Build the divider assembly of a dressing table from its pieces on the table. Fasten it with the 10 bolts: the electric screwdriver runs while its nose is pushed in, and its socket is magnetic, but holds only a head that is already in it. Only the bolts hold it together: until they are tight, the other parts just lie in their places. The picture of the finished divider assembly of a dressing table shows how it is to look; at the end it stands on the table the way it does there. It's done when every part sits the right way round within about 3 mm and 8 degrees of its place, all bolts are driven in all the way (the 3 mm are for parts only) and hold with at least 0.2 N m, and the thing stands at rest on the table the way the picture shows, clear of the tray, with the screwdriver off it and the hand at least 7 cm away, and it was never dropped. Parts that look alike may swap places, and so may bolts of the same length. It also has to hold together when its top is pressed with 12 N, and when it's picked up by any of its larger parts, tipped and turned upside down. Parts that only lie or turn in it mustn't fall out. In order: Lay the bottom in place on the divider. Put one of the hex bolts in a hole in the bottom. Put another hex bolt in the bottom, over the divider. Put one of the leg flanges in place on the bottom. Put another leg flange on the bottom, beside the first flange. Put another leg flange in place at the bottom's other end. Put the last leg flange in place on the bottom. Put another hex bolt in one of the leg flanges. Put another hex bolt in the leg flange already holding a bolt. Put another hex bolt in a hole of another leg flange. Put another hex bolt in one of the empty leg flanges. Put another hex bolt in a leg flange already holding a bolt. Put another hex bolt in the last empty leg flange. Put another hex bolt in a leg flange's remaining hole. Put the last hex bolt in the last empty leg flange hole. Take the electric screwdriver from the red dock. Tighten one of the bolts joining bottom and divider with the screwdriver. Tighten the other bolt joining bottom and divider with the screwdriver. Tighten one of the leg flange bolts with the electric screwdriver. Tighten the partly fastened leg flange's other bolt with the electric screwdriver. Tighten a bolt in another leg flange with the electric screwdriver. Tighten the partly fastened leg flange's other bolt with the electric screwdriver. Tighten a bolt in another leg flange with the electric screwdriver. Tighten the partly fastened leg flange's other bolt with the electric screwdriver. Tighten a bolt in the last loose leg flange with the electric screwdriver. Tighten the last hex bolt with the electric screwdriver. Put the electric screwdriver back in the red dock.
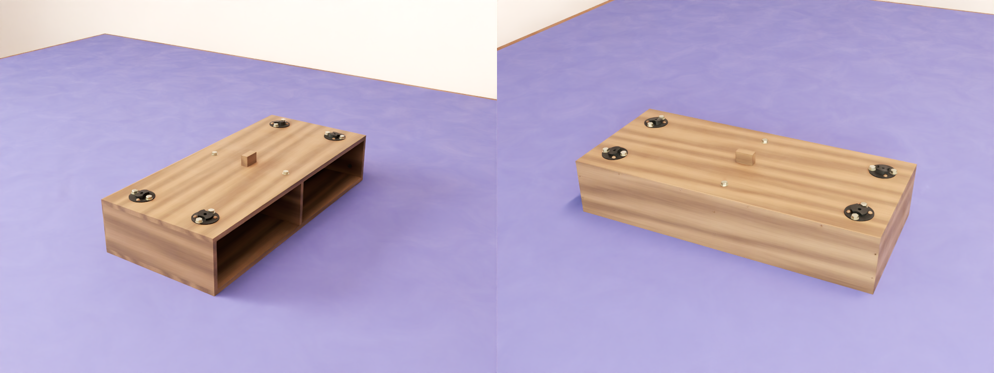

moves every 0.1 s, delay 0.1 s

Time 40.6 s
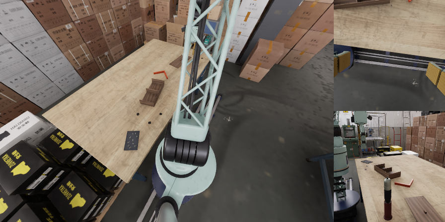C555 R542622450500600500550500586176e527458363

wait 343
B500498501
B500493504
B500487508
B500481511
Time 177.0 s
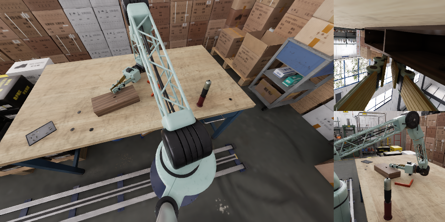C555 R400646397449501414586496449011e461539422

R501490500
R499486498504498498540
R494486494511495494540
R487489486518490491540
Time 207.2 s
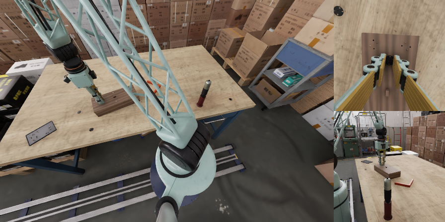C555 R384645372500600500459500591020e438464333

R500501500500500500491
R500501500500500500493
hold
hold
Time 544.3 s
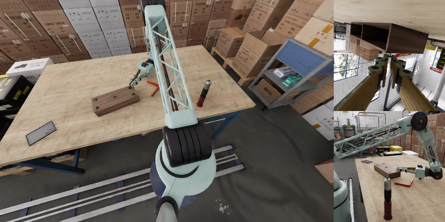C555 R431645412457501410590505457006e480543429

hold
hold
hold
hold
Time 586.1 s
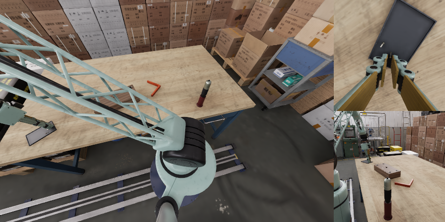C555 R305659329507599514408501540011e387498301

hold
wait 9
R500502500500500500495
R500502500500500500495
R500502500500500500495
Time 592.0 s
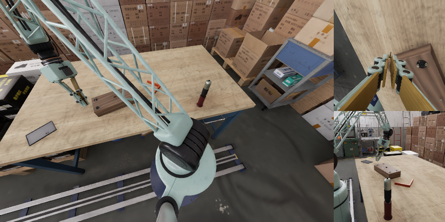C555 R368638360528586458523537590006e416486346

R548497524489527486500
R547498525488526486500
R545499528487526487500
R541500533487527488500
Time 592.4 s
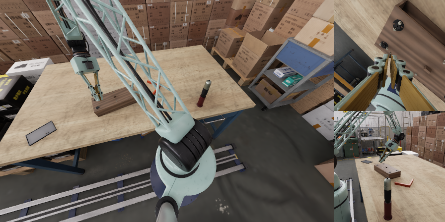C555 R389637370521574436562541567006e428489366

R538500537486528488500
R538501538485527488500
R541502534484526489500
R545503525482525489500
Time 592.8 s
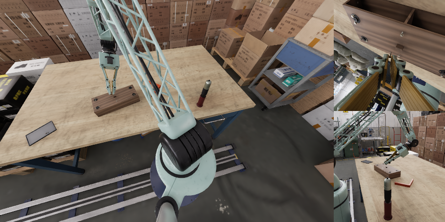C555 R405637384502558418589536528006e444499389

R549504517479524488500
R551505513476524488500
R546506510475522490500
R539508507476519491500
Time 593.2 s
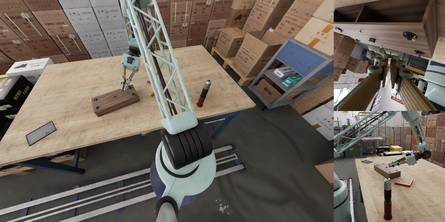C555 R425638393477535409596522485006e466511409

R527509504479514493500
R516510502484509494500
R507509501490504496500
R502508500496501498500
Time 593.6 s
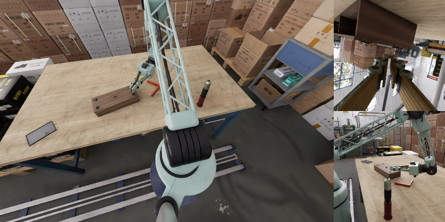C555 R438641395458510410591503458006e483526423

R500505500499500500500
hold
hold
hold
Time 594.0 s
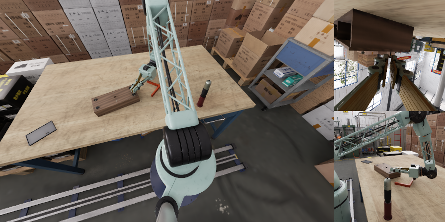C555 R438644395457507410590500457006e484531425

hold
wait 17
R499502501
R499503502
R499503501
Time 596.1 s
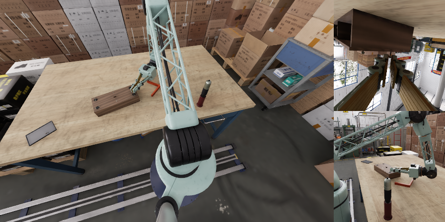C555 R438644395457507410590500457006e483531425

hold
R499502500
hold
R500501500
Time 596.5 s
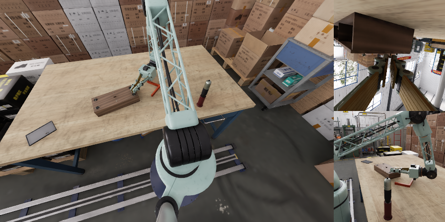C555 R438645396457507410590500457006e483532425

R500501500
R500502500
R501503500
hold
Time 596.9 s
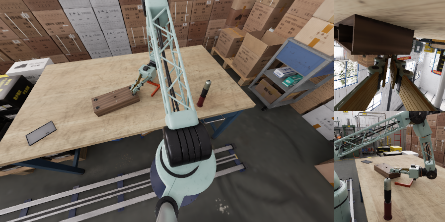C555 R438646396457507410590500457006e483532425

hold
hold
hold
hold
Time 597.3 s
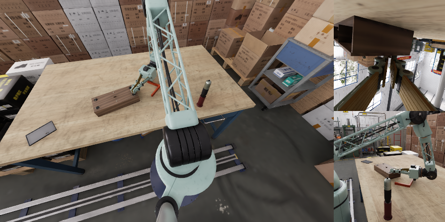C555 R438646396457507410590500457006e483533426

hold
hold
hold
hold
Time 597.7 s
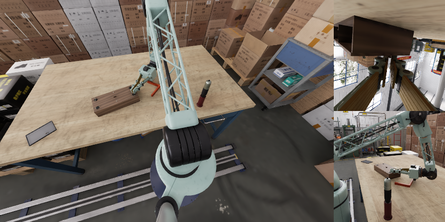C555 R438646396457507410590500457006e483533426

hold
R500501500501500500515
R500501500501500500505
hold
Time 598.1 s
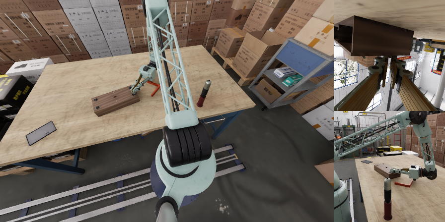C555 R438646396457507410590500457006e483532426

hold
hold
hold
hold
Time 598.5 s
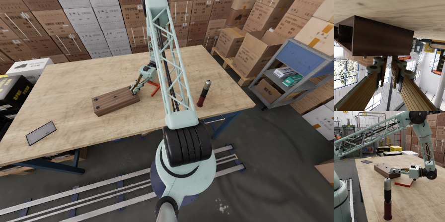C555 R438646396457507410590500457011e483532426

hold
hold
hold
hold
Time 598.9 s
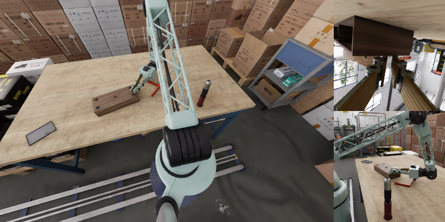C555 R438646396457507410590500457011e483532426

hold
hold
hold
hold
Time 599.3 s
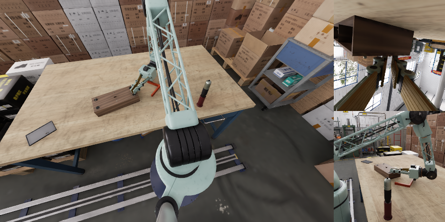C555 R438646396457507410590500457011e483532426

hold
hold
hold
hold
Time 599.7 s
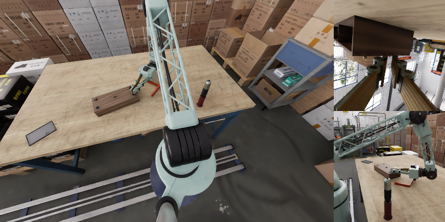C555 R438646396457507410590500457011e483532426

hold
hold
hold
hold
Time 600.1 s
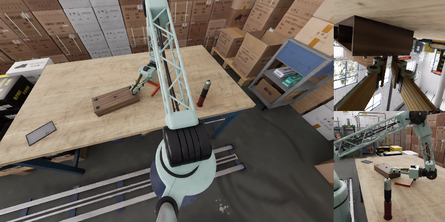C555 R438646396457507410590500457011e483532426

hold
hold
hold
hold
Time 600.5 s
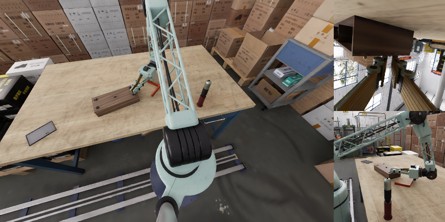C555 R438646396457507410590500457011e483532426

hold
hold
hold
hold
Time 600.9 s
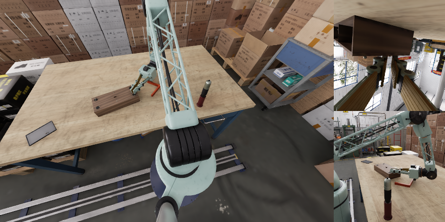C555 R438646396457507410590500457011e483532426

hold
hold
hold
hold
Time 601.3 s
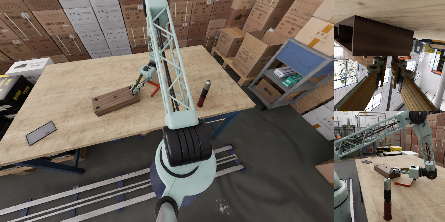C555 R438646396457507410590500457011e483532426

hold
hold
hold
hold
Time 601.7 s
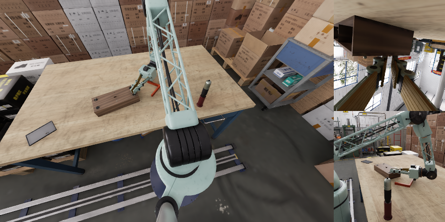C555 R438646396457507410590500457011e483532426

hold
hold
hold
hold
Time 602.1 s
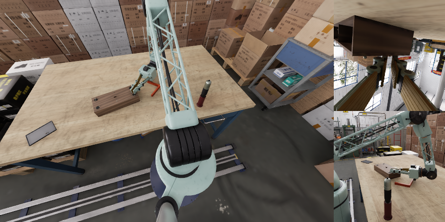C555 R438646396457507410590500457011e483532426

hold
hold
hold
hold
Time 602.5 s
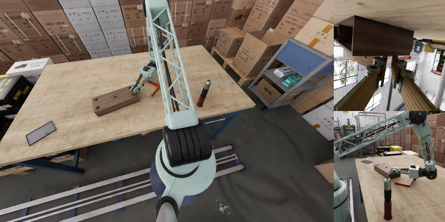C555 R438646396457507410590500457011e483532426

hold
hold
hold
hold
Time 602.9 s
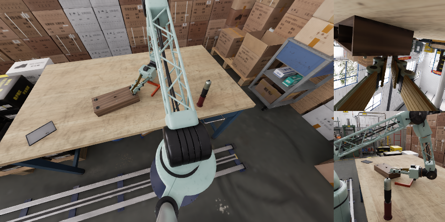C555 R438646396457507410590500457011e483532426

hold
hold
hold
hold
hold
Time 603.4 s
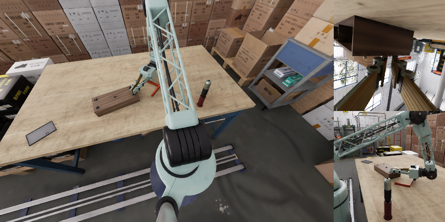C555 R438646396457507410590500457011e483532426

hold
hold
hold
hold
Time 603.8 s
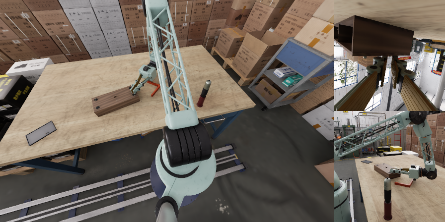C555 R438646396457507410590500457011e483532426

hold
hold
hold
hold
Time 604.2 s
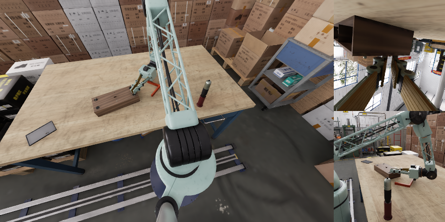C555 R438646396457507410590500457011e483532426

hold
hold
hold
hold
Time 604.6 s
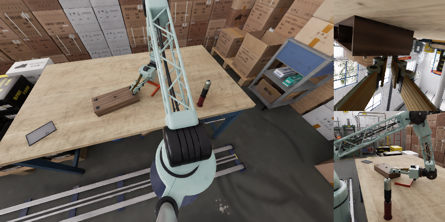C555 R438646396457507410590500457011e483532426

hold
hold
hold
hold
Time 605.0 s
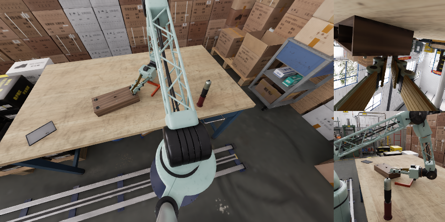C555 R438646396457507410590500457011e483532426

hold
hold
hold
hold
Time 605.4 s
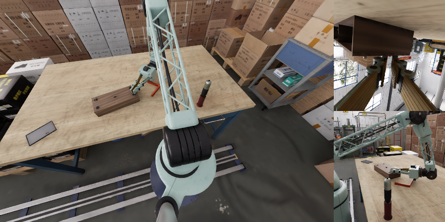C555 R438646396457507410590500457011e483532426

hold
hold
hold
hold
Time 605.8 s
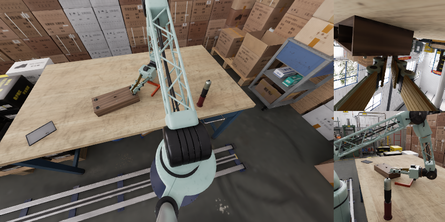C555 R438646396457507410590500457011e483532426

hold
hold
R500496500
R500489500500500500519
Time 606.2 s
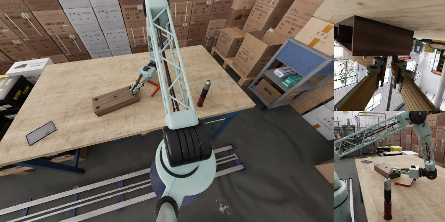C555 R438646396457507410590500457011e483532426

R493483499502498500500
R482482497504496501500
R470484494510491505500
R462489492518486512500
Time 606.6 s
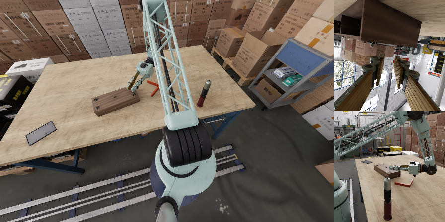C555 R433639395460511409592503461031e480526422

R457492490522483516500
R457495489523481519500
R459497486522480520500
R460497483521479521500
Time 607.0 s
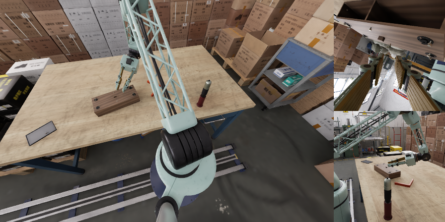C555 R416636391480532407593535492030e461514409

R464498478519478520500
R469498474517477520500
R472498471516476521500
R474498469514474521500
